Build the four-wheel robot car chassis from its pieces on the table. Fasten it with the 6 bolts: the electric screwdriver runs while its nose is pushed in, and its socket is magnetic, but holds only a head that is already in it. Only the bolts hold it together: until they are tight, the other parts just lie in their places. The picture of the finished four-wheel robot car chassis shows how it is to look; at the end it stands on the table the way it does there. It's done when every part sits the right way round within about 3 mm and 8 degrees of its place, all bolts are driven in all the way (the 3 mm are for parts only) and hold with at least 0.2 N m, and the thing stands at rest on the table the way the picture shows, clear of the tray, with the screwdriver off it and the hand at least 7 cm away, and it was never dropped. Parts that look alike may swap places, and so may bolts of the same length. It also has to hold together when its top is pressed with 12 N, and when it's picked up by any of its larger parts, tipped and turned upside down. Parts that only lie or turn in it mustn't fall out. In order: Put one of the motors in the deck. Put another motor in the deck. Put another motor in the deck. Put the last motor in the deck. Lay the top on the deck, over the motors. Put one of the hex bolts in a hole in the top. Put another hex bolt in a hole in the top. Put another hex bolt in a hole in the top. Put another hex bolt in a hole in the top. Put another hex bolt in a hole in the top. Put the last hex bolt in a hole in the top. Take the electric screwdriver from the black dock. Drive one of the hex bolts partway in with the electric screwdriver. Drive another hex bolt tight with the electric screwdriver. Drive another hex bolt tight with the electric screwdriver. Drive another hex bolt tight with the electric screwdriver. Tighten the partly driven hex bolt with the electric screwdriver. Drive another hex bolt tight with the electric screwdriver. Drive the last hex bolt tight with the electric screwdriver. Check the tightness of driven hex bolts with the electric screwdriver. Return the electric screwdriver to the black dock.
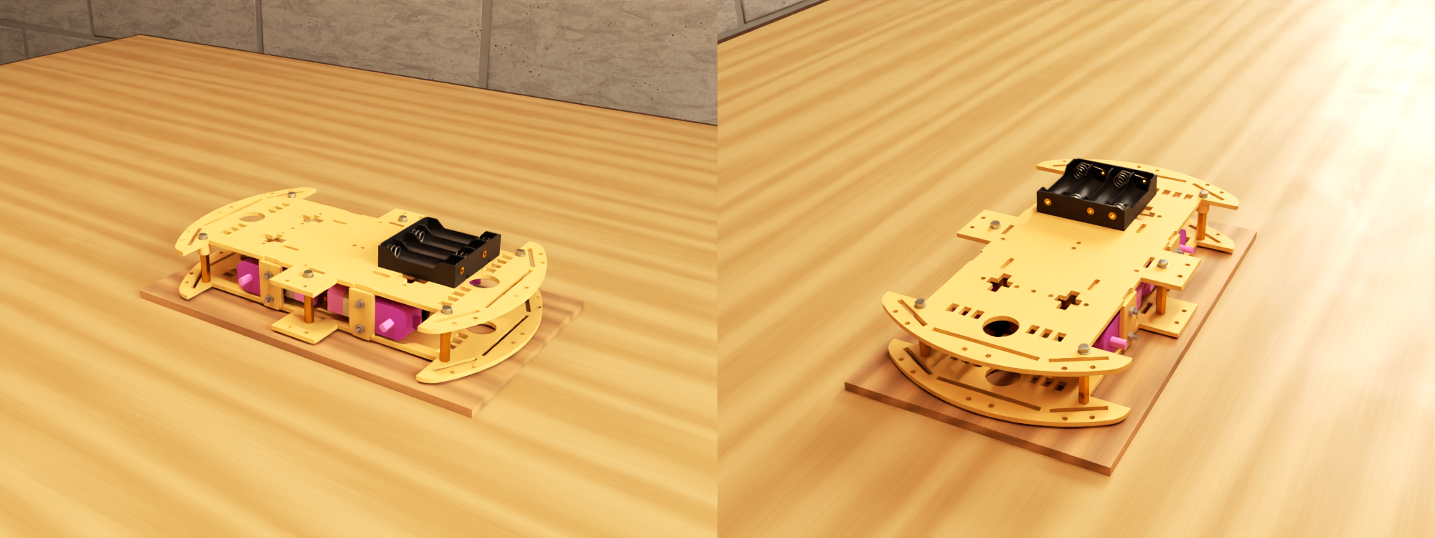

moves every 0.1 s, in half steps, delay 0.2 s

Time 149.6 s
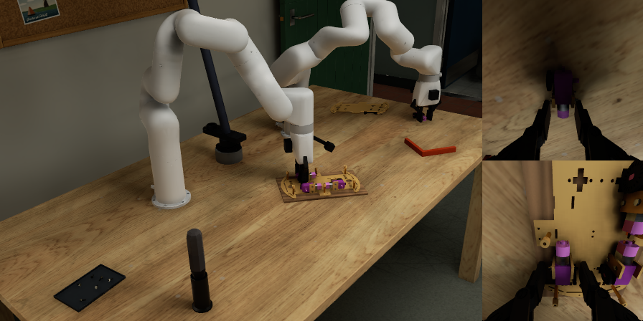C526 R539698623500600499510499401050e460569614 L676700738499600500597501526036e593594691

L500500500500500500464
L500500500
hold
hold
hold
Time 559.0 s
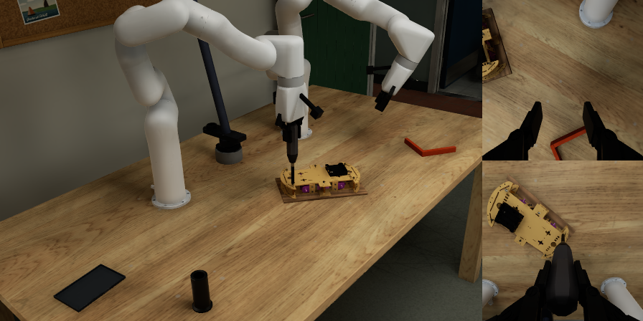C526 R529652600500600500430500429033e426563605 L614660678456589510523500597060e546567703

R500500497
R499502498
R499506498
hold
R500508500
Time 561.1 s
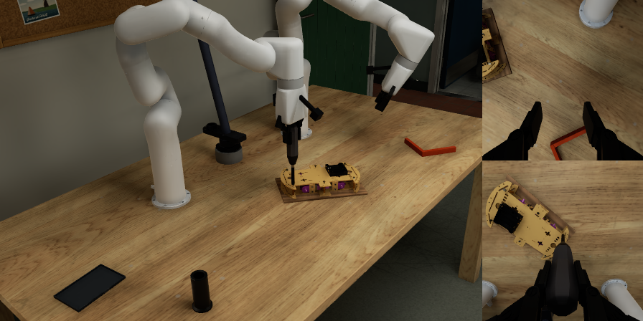C526 R529653599501600500430501429033e425564605 L614660678456589510523500597060e546567703

Re506500516
hold
hold
hold
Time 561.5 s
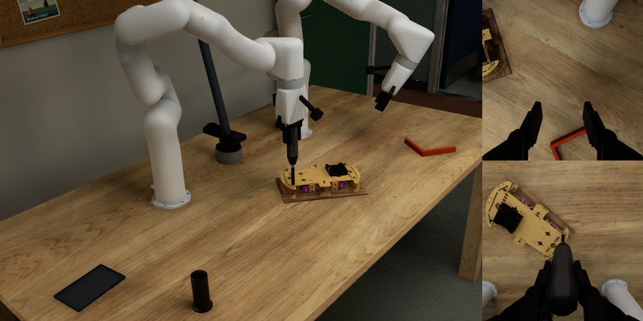C526 R529653599501600501430501429033e425564606 L614660678456589510523500597060e546567703

R498506501
R498502501
R500498500500498503500
R500496500501496502500
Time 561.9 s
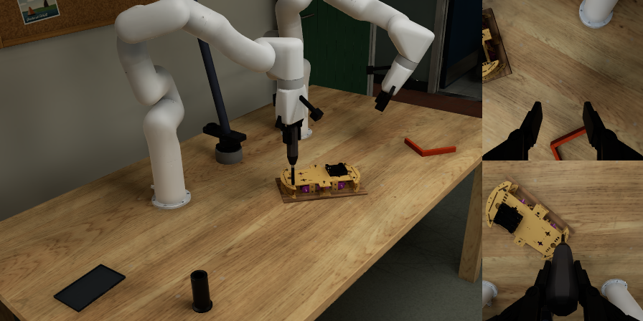C526 R529653599501600500430501429033e426564607 L614660678456589510523500597060e546567703

R501494502
R501492502500496500500
R501490502
R502490499500496500500
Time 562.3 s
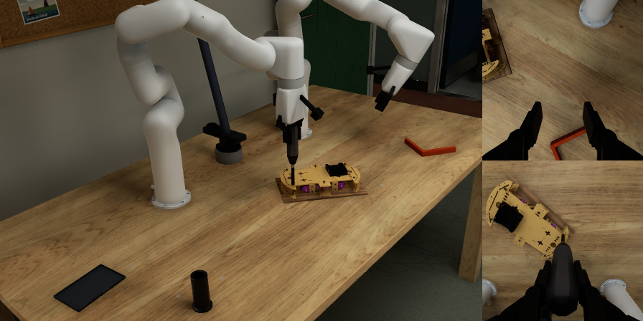C526 R529653599501600501431501428033e426564607 L614660678456589510523500597060e546567703

R502490499
R500494500500498500500
R500494500500498500500
R500494500500496500500
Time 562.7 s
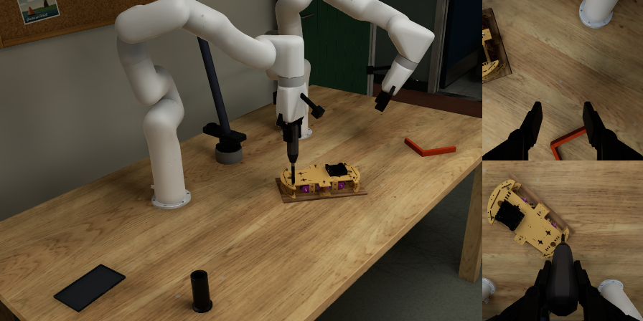C526 R529651599500600501433501426033e426564607 L614660678456589510523500597060e546567703

R500494500
R500494500500498500500
hold
R500496500
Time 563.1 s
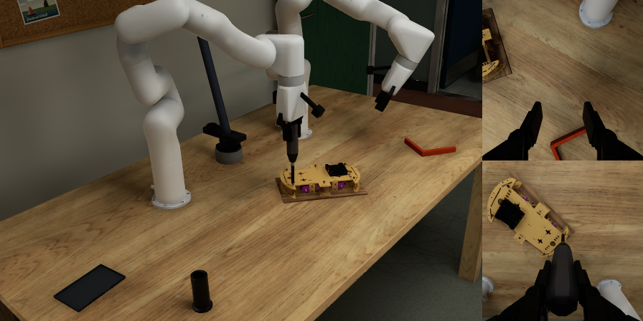C526 R529651599500600501435501424033e425564607 L614660678456589510523500597060e546567703

hold
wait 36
R500490500
R501478502
R511468507
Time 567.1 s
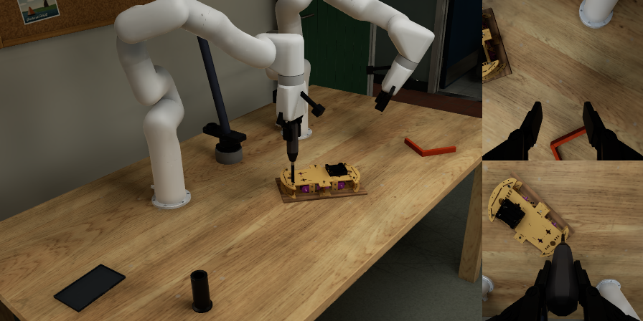C526 R529650599500600501435501424033e425564607 L614660678456589510523500597060e546567703

R525466515
R543474530
R563482542500502500500
R575492550500504500500
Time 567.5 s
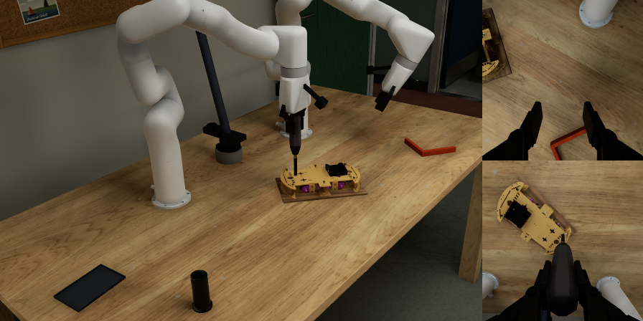C526 R534644602501600501435501424033e429563607 L614660678456589510523500597060e546567703

R583498554500504500500
R588496560500504497500
R591496560499504498500
R586494554500506497500
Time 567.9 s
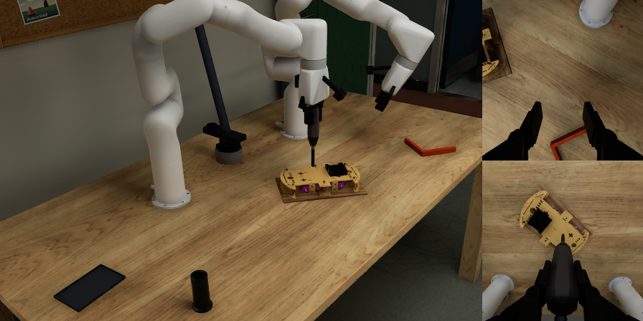C526 R551643614500600501432501426033e446564606 L614660678456589510523500597060e546567703

R579498552502506499500
R569500549
R557502538500502500500
R546506527
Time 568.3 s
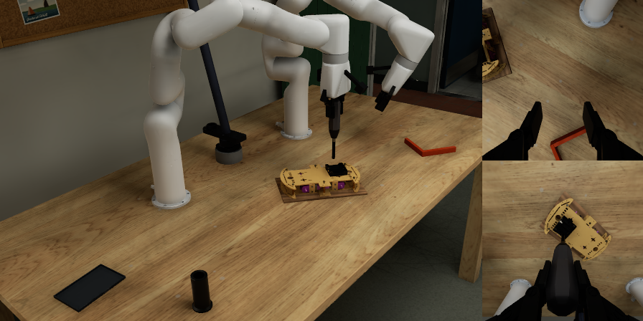C526 R567643625500600501430501429033e462570606 L614660678456589510523500597060e546567703

R531510519
R519514513500500497500
R509516508
R503516503
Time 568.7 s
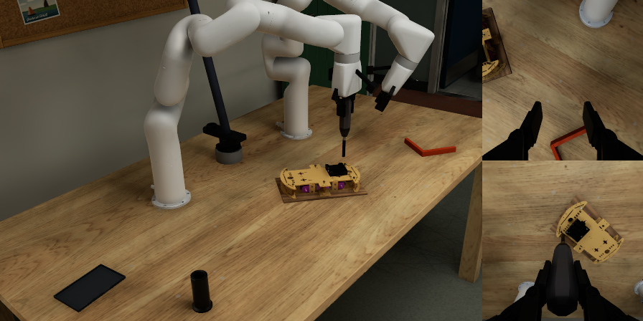C526 R574645629500600501429501429033e469573607 L614660678456589510523500597060e546567703

R500514500
R502506499
R499506498
hold
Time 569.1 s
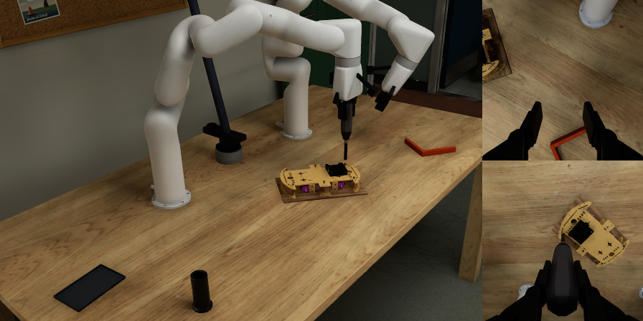C526 R575649630501600501429501429033e470574607 L614660678456589510523500597060e546567703

R500500500
hold
hold
hold
hold
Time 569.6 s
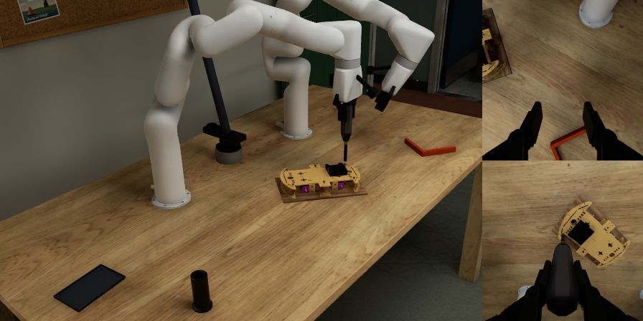C526 R575650630501600501429501429033e471574607 L614660678456589510523500597060e546567703

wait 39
R500502500
R497506500
R497510500
R497510500
R500510500
R499512498
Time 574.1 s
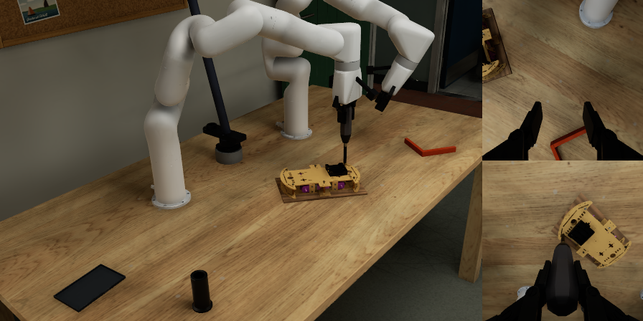C526 R575651630501600501429501429033e470574607 L614660678456589510523500597060e546567703

R498516501
R497514500
R497514500
R494514499
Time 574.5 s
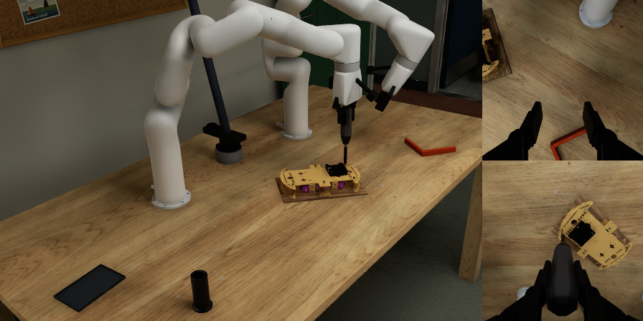C526 R575652630502600500429502429033e470574607 L614660678456589510523500597060e546567703

hold
hold
R498514501
R497514500
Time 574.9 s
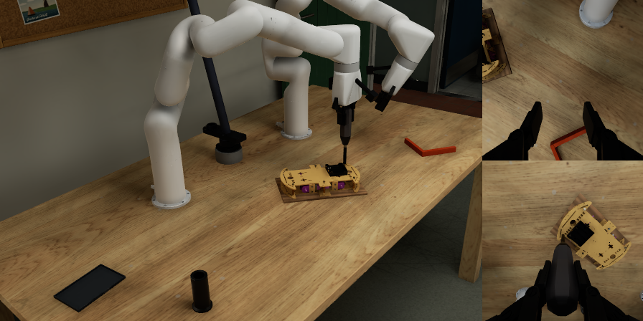C526 R575652630502600500429501429033e470574607 L614660678456589510523500597060e546567703

hold
R497512503
R496514501
R496514501
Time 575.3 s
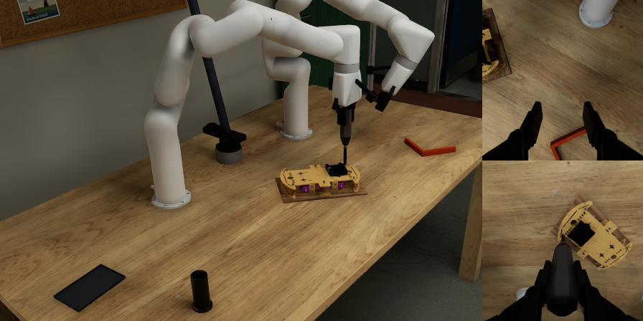C526 R575653630502600500429501429033e470574607 L614660678456589510523500597060e546567703

R496514501
R496514501
R494514499
R496516498
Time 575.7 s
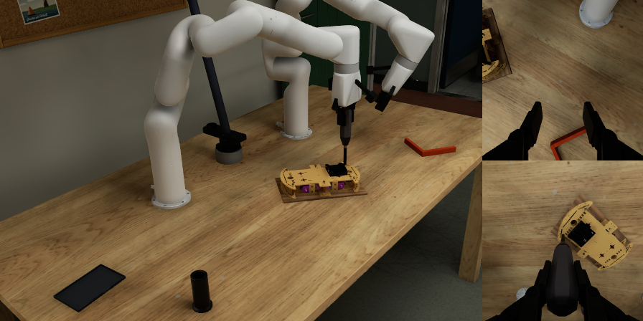C526 R574653630502600500429502429033e470574607 L614660678456589510523500597060e546567703

hold
hold
R498514501
hold
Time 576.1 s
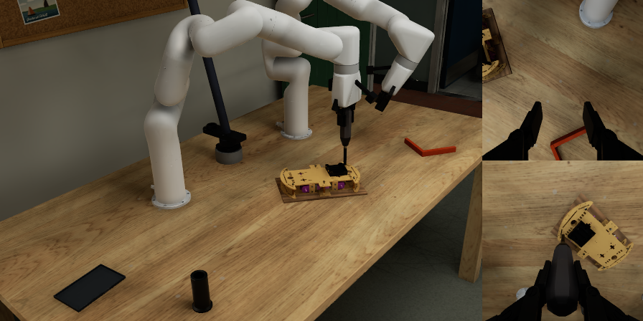C526 R574653629502600501429502429033e470574607 L614660678456589510523500597060e546567703

R497516503
hold
hold
R496514501
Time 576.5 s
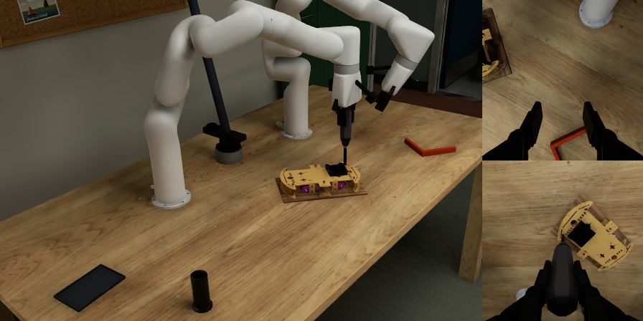C526 R575654630502600500429501429033e470574607 L614660678456589510523500597060e546567703

R494514499
hold
R494516499
R497516500
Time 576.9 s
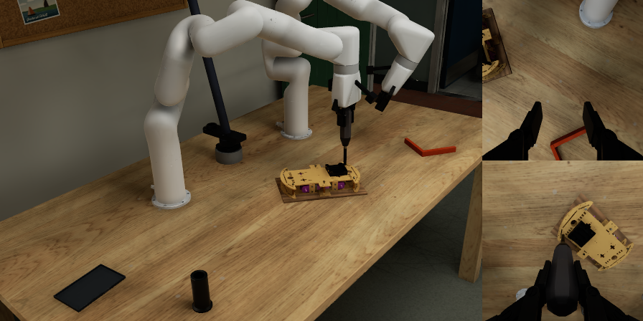C526 R574654630502600501429502429033e470574607 L614660678456589510523500597060e546567703

hold
hold
hold
R496516501
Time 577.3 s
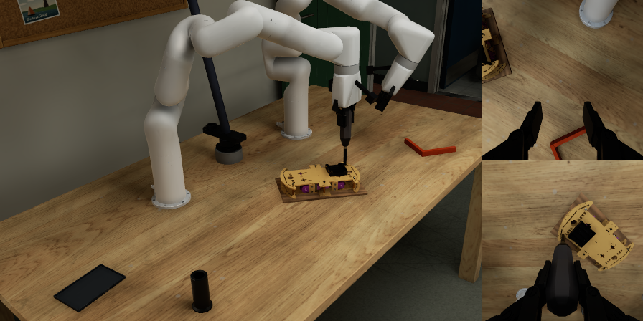C526 R574654629502600501429502429033e470574607 L614660678456589510523500597060e546567703

hold
hold
hold
hold
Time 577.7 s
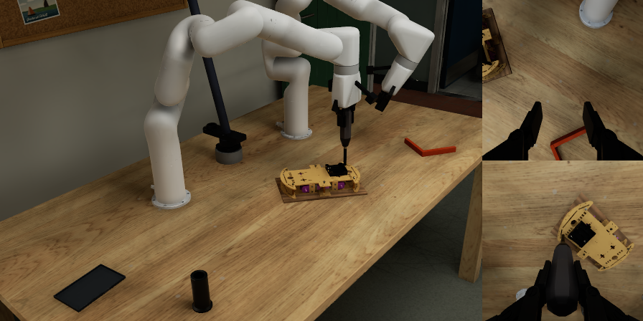C526 R574654629502600501429502429033e470574607 L614660678456589510523500597060e546567703

hold
R496516501
hold
hold
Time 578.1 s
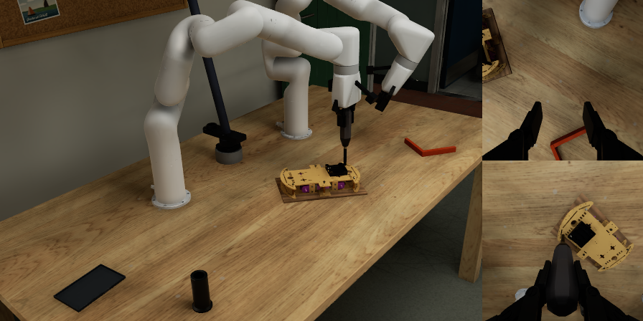C526 R574654630502600500429502429033e470574607 L614660678456589510523500597060e546567703

hold
hold
hold
hold
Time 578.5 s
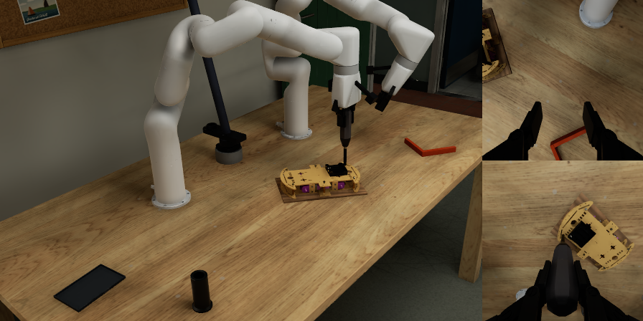C526 R574654630502600500429502429033e470574607 L614660678456589510523500597060e546567703

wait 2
R497512500
R498506501
R500502500501498502500
R501500502
R501498502500498500500
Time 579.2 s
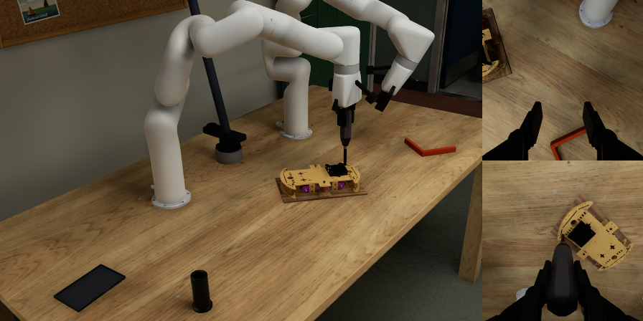C526 R575653629501600501430501429033e470574607 L614660678456589510523500597060e546567703

R501498502500496500500
R500496500500494500500
hold
R500494500500498500500
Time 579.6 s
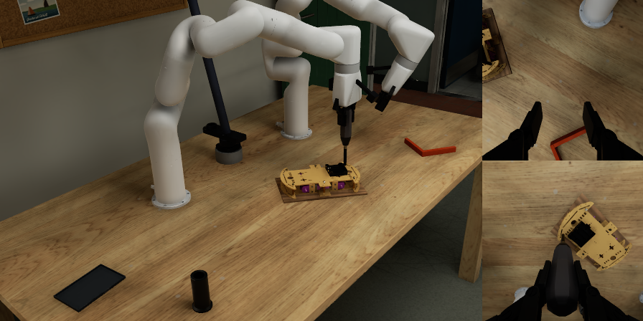C526 R575653630501600500432501427033e471574607 L614660678456589510523500597060e546567703

R500492500500498500500
hold
R500490500500498500500
R500488500
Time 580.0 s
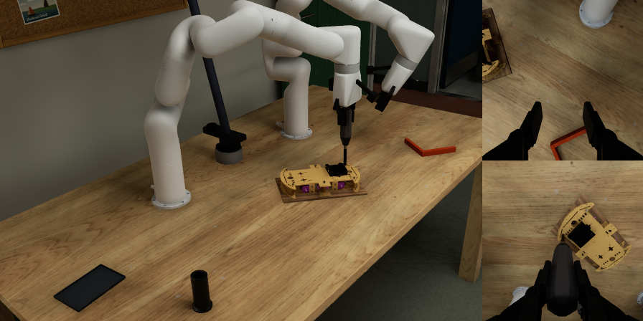C526 R575653629501600501433501426033e471574607 L614660678456589510523500597060e546567703

R500492500500496500500
R500496500
hold
hold
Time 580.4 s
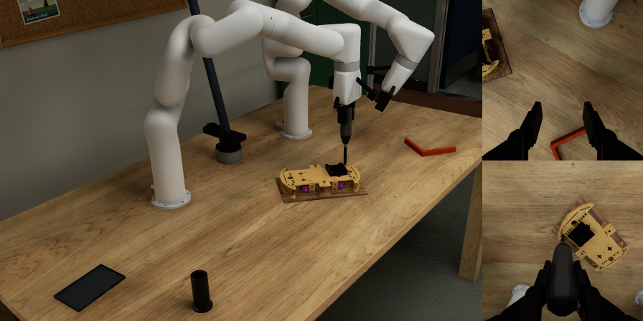C526 R575652630501600501434501425033e470574607 L614660678456589510523500597060e546567703

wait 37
R500494500
R498482501
R500468497
R503460482500502500500
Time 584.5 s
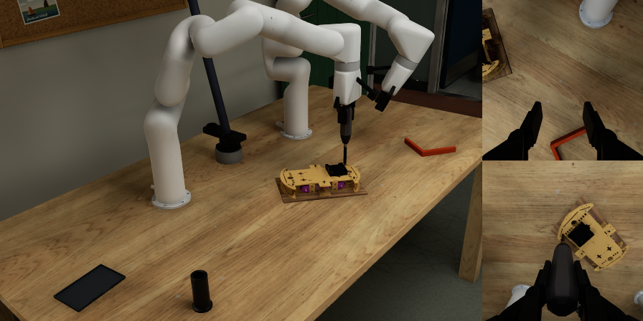C526 R575651629501600501434501425033e470574607 L614660678456589510523500597060e546567703

R505464459
R510476433501506502500
R512488420501508502500
R512498420500508500500
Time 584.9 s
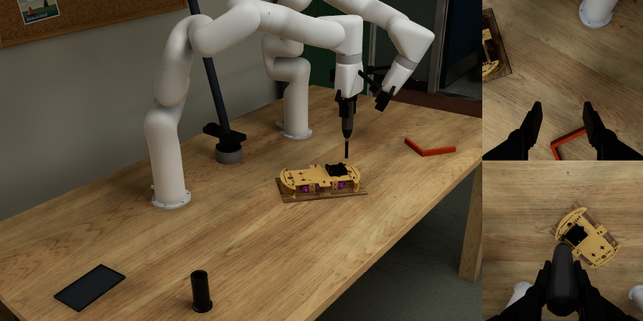C526 R576644622501600501433501426033e470574605 L614660678456589510523500597060e546567703

R508504434500504500500
R505504452500502500500
R502510462500504500500
R500516482
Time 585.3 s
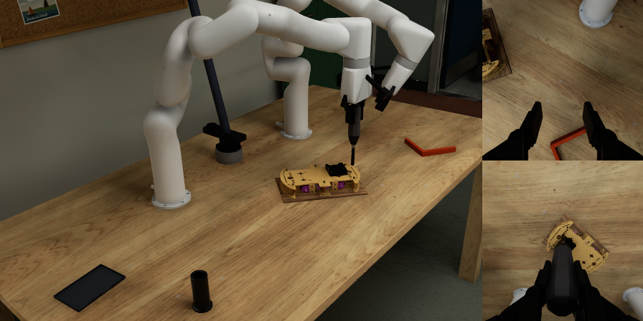C526 R577644609501600501430501428033e470574603 L614660678456589510523500597060e546567703

R499518493
R502516499
R502512499
R500510500
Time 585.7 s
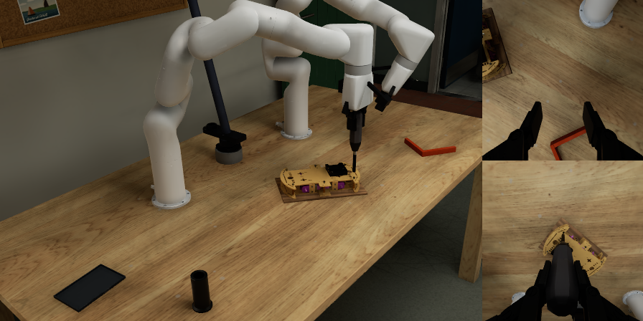C526 R578648605500600501429501429033e471574601 L614660678456589510523500597060e546567703

R500506500
hold
hold
hold
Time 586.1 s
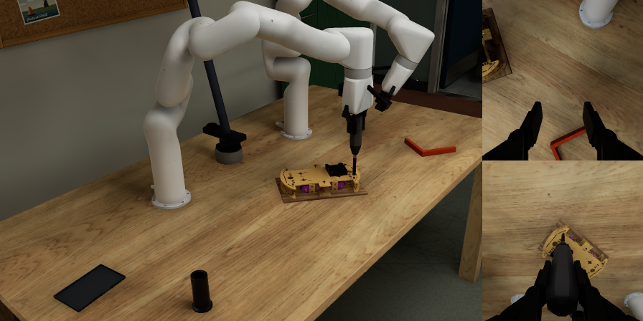C526 R578650605501600501429501430033e471575601 L614660678456589510523500597060e546567703

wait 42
R499502498
R497508497
R497512497
R500510497
R500510500
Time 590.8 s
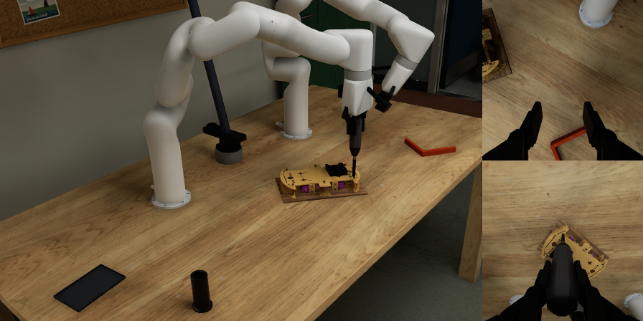C526 R577652604501600501429501430033e471575601 L614660678456589510523500597060e546567703

R498510501
R498508501
R497512500
R497512500
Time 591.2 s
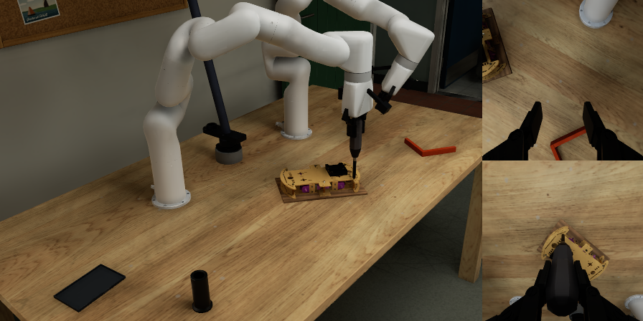C526 R578652604501600501429501430033e471575601 L614660678456589510523500597060e546567703

R496512501
R497512500
hold
R497514500
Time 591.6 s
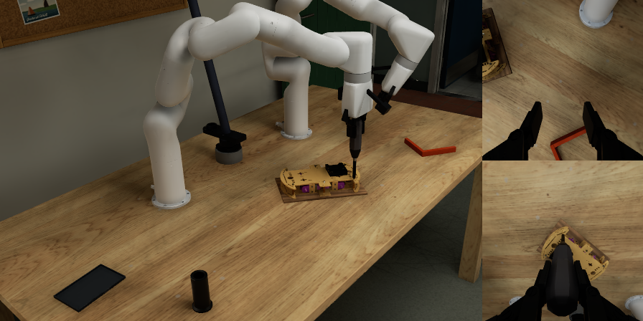C526 R577653604501600501429502430033e471575601 L614660678456589510523500597060e546567703

R496514501
hold
R496512501
R496514501
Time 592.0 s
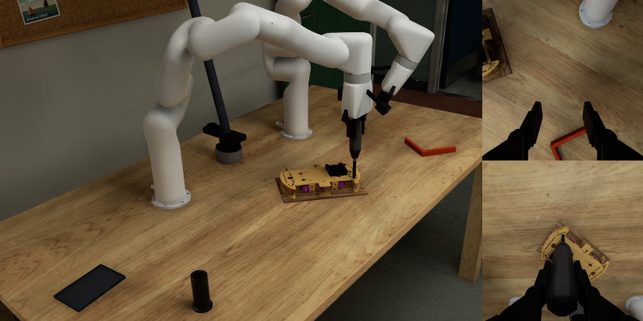C526 R577653604501600501429502430033e471574601 L614660678456589510523500597060e546567703

hold
hold
R494514499
R496514498
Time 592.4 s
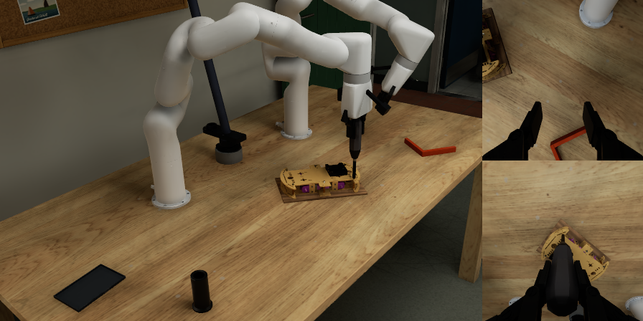C526 R577653604502600501429502430033e471574601 L614660678456589510523500597060e546567703

R497514500
hold
hold
R496514501
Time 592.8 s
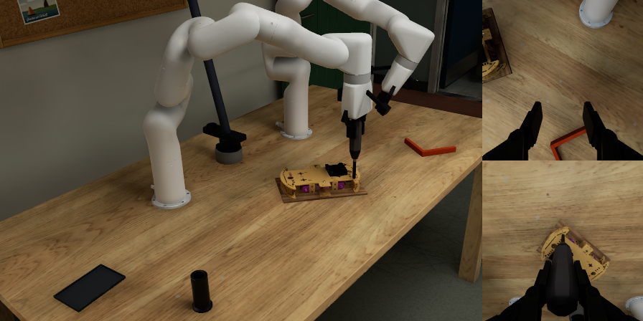C526 R577653604501600501429502430033e471574601 L614660678456589510523500597060e546567703

R496516501
hold
R496514501
hold
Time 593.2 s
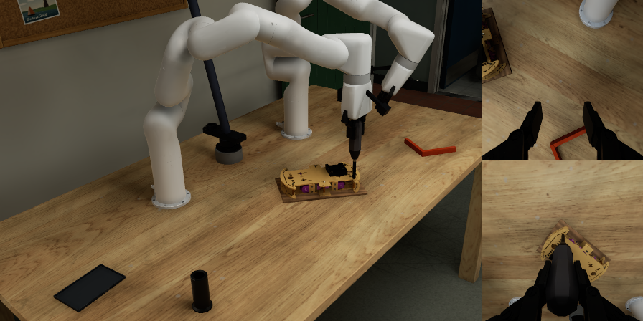C526 R577654604502600501429502430033e471574601 L614660678456589510523500597060e546567703

hold
R494514499
hold
R496516498
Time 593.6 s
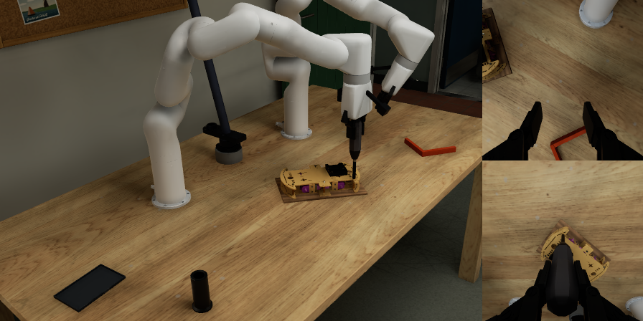C526 R577654604502600501429502429033e471574601 L614660678456589510523500597060e546567703

hold
R497514500
R496514501
hold
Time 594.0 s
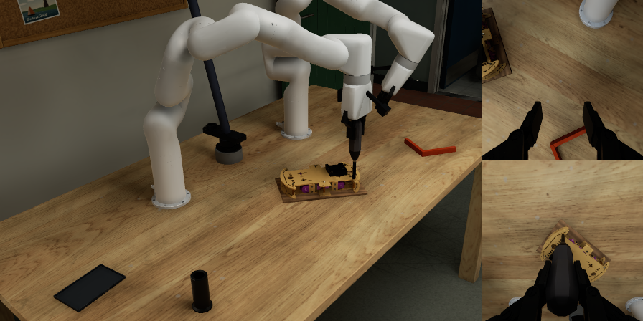C526 R577654604502600501429502429033e471574601 L614660678456589510523500597060e546567703

R496516501
hold
hold
hold
